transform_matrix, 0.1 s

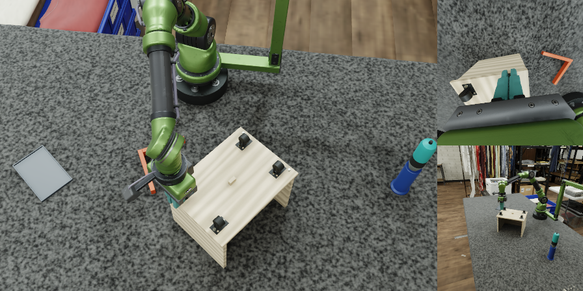R 473 31 185, 0 0 -100, -60 -80 0, 6. Camera 894 192 1108, -52 -8 -85, -13 99 -1
matrix: 0.796 -0.605 -0.004 0.473 -0.605 -0.796 0.001 0.031 -0.003 0.002 -1.000 0.185; gripper: 0.006

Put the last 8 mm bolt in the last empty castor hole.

gripper: 0.020
